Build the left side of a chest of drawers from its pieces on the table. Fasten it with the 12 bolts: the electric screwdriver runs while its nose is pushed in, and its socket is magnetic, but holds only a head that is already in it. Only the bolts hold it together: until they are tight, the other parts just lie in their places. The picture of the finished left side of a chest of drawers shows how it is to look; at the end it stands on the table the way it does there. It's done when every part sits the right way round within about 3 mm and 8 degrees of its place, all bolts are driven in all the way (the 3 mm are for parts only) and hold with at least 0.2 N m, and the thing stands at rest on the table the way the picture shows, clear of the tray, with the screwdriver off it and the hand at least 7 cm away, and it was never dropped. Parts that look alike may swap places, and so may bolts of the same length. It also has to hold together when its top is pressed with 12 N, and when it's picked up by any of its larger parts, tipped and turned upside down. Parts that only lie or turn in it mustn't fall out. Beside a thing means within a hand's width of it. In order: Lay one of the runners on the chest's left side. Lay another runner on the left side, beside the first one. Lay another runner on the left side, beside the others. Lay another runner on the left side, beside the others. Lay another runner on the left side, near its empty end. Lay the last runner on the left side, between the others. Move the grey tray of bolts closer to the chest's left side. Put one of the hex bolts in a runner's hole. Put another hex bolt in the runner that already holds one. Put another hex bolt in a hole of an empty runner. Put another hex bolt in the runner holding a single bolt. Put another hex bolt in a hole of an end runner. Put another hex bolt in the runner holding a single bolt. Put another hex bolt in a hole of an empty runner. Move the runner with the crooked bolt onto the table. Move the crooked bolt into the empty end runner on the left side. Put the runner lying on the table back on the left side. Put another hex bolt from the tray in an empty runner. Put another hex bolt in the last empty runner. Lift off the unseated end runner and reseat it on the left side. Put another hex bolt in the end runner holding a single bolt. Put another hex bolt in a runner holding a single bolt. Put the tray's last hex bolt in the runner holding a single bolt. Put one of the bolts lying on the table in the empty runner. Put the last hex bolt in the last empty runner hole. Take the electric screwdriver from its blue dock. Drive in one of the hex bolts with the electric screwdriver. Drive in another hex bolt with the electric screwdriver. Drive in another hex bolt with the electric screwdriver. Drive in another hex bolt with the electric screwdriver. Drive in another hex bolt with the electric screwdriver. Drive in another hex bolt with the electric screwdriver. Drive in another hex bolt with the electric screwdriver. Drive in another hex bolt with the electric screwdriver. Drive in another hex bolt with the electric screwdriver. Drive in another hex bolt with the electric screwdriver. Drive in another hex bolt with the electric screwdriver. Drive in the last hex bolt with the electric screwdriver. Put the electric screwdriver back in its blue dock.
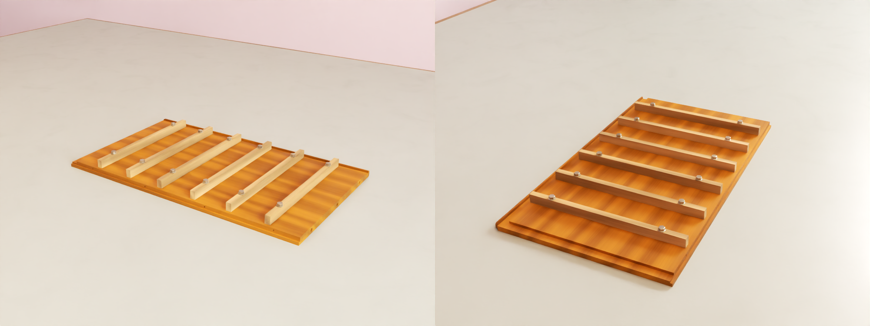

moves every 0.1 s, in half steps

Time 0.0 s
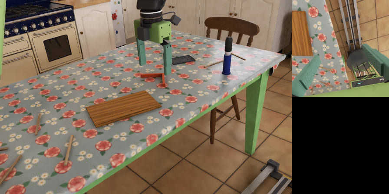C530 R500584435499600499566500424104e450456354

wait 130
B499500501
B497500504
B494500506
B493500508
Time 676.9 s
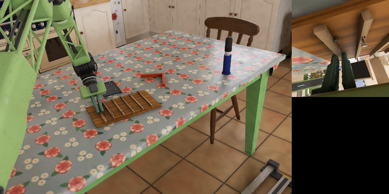C530 R439658486531570435590500543008e417519460

hold
hold
hold
hold
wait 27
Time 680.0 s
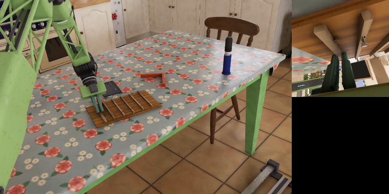C530 R439658486531570435590500543008e417519460

hold
hold
hold
hold
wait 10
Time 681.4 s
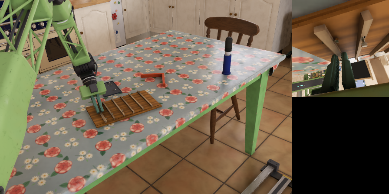C530 R439658486531570435590500543008e417519460

hold
hold
hold
hold
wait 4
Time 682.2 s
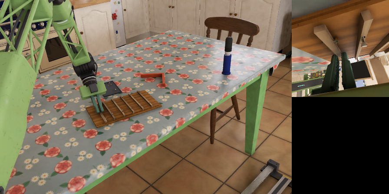C530 R439658486531570435590500543008e417519460

hold
hold
hold
hold
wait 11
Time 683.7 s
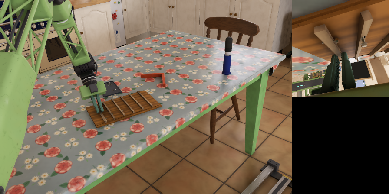C530 R439658486531570435590500543008e417519460

hold
hold
hold
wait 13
R500498500
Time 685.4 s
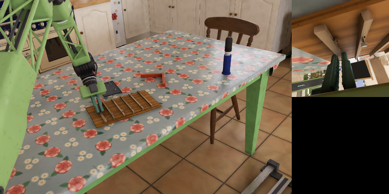C530 R439658486531570435590500543008e417519460

R500494500
R498488500
R498480500
R500472498
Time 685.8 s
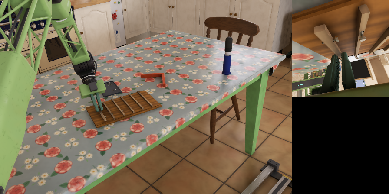C530 R439656486531570435590500543008e417517458

R499466494
R492466485
R483470470500496500500
R472482454500492500500
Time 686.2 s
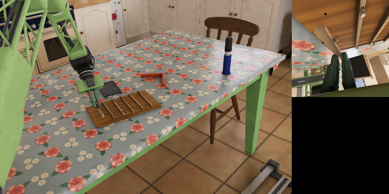C530 R437649483532570436590500544008e415510455

R461494435500488500500
R455502422498486500500
R452504414498486500500
R450504413500486500500
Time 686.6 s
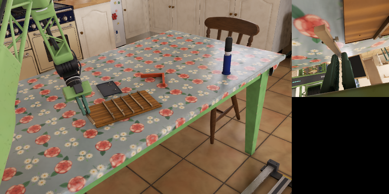C530 R428649467538570439585500553008e406503449

R448502413500486500500
R448502415500486500500
R455506418500488500500
R462512427500490500500
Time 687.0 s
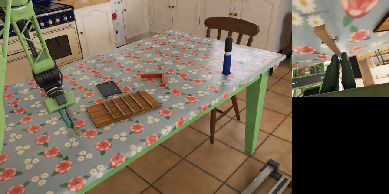C530 R417650449545570444579499561008e394497444

R471518444498492500500
R480526463498494500500
R491532483
R497532494
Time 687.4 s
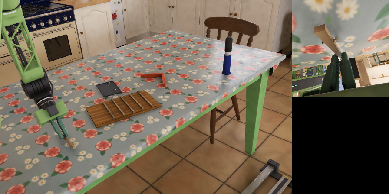C530 R413655440547569445576500565008e388499444

R500524498
R500516500
R500510500
R498510500
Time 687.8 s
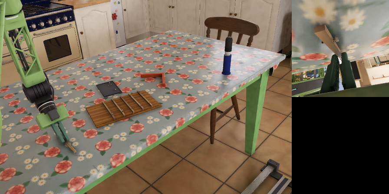C530 R413659440547569445576500565008e388502447

hold
R498502500
hold
hold
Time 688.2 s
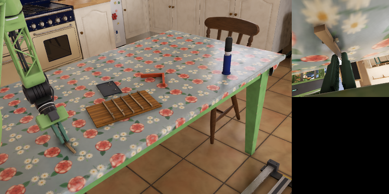C530 R412660440547569445576500565008e387503447

hold
hold
hold
hold
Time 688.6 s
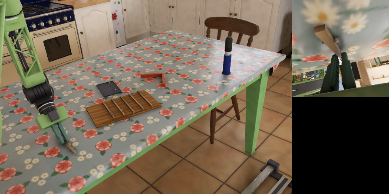C530 R412660440547569445576500565008e387503447

hold
hold
hold
hold
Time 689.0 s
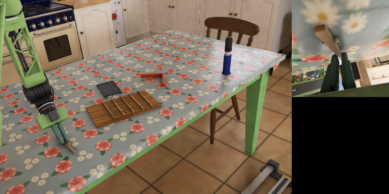C530 R412660440547569445576500565008e387503447

hold
R500500498
R497500496
R493500493
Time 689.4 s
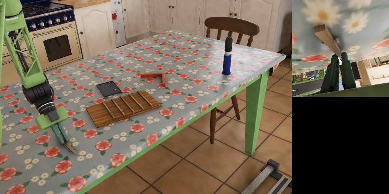C530 R412660440547569445576500565008e387503447

R491500491
R493500491
R493500491
R489500492
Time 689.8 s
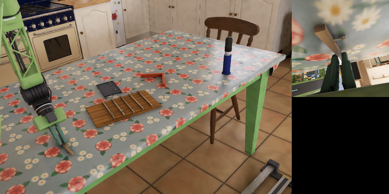C530 R411660438547569445576500565008e386502447

R487500492
R489500492
R491500493
R493500495
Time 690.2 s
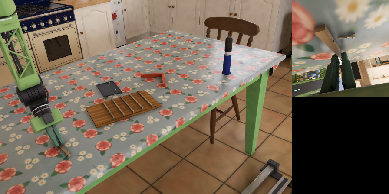C530 R408660436547569445576500565008e383502446

hold
R500500498
hold
hold
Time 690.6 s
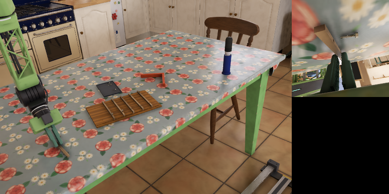C530 R408660436547569445576500565008e383502446

hold
hold
hold
hold
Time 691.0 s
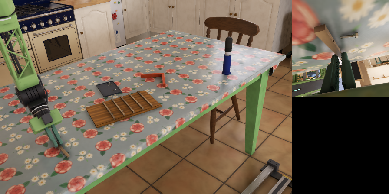C530 R408660436547569445576500565008e383502446

hold
hold
hold
hold
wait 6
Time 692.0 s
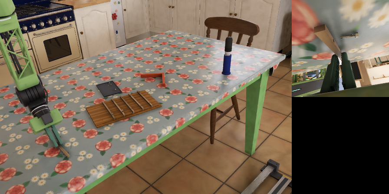C530 R408660436547569445576500565008e383502446

hold
hold
hold
hold
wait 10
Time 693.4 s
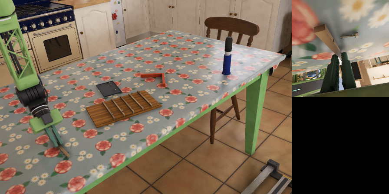C530 R408660436547569445576500565008e383502446

hold
hold
hold
hold
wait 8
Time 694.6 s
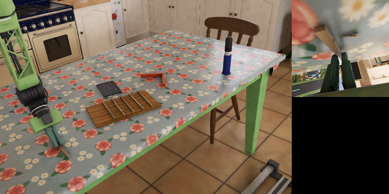C530 R408660436547569445576500565008e383502446

R498500500502500502500
R498502500
R498502500502500502500
R498502498
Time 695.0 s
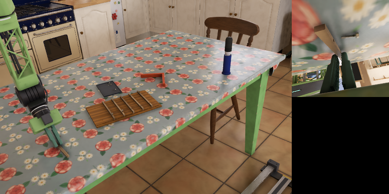C530 R407660436546570446576500565008e383502446

R495500497
R493500493
R491500491
R491502491
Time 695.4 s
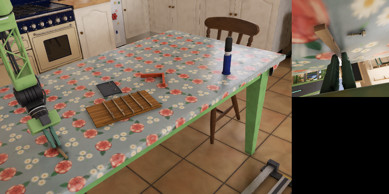C530 R406660434546571446576500565008e382501445

R491502491
R491502491
R493500491
R493500493
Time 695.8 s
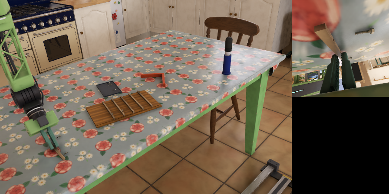C530 R404660433546571446576500565008e380501444

R495500495
R495500497
hold
hold
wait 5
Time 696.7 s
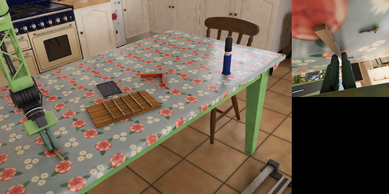C530 R403660432546571446576500565008e379501444

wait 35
R500496498
R500488500
R501476504502500502500
R502466510505500505500
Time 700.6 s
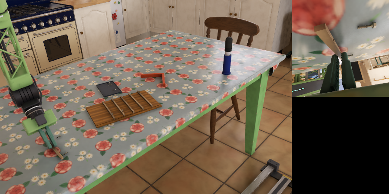C530 R403658432546571447576500565008e380498442

R501460520508498511500
R500460536513496516500
R498462551518496522500
R498466561522494525500
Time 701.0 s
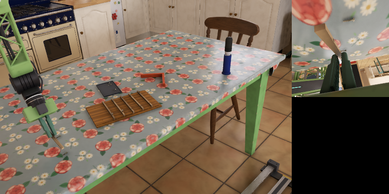C530 R403650438540578453575502566008e386487434

R498470565522494527500
R498474565525494528500
R500480565525494528500
R498482565525494530500
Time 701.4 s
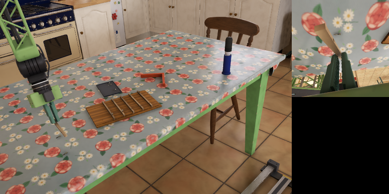C530 R403644451525592468571505570008e395478427

R496484567525494530500
R496484567525494530500
R498486567525494528500
R500488567525496528500
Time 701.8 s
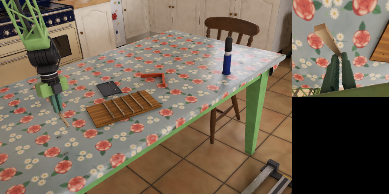C530 R402641465505599486566507574008e405473423

R501488561522496527500
R499488555522496525500
R496490551520496523500
R498492549520496521500
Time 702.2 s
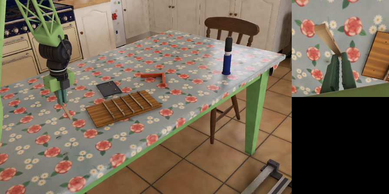C530 R402638479485599503562507578008e412473423

R498496549518496522500
R496498549518496523500
R496498549518496523500
R496500551520494523500
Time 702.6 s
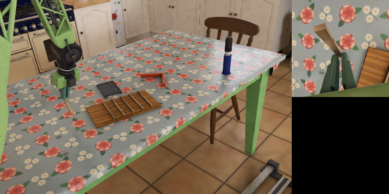C530 R401637489471595514559507581008e419475425

R493502558520494527500
R492504566523494529500
R494506568525496528500
R495510559522496527500
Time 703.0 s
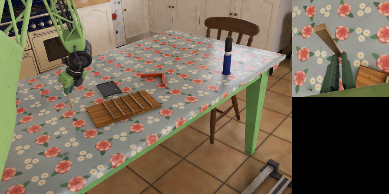C530 R400637503451583527554504584008e426482432

R498516549520496523500
R496520537515496518500
R495522521508498513500
R497520509
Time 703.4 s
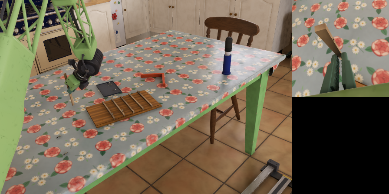C530 R400641511441573534551502586008e431491439

R500516502
R500508500
R500506498
R498504498
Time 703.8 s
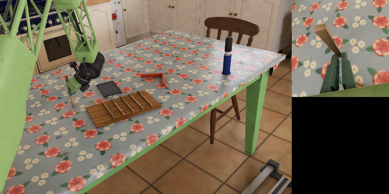C530 R400643511440572535551502586008e431493441

hold
R500502500
hold
hold
